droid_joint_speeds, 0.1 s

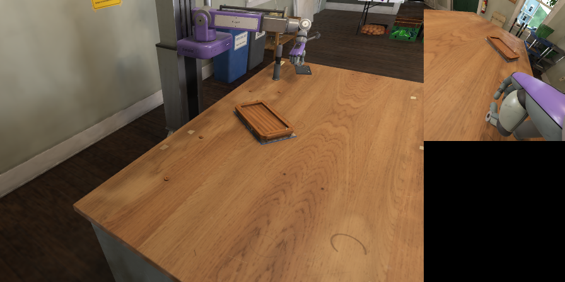R joints -21 87 115 -36 -94 121, 650 108 102, 21 2 -98, -9 -99 -4, 0, tips 18 36 104, 19 60 104, 6 36 87, -8 32 78, -18 32 71. Torso joints 595. Base. Camera 1133 -1475 698, -47 67 -58, 82 57 -2

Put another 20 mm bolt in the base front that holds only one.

[-0.32, -0.05, 0.057, 0.01, 0.01, -0.04, 1.00, 0.000, 0.000, 0.000, 0.000, 0.000, 0.000, 0.000, 0.000, 0.000, 0.000, 0.000, 0.000, 0.000, 0.000, 0.000, 0.000, 0.000, 0.000, 0.00]
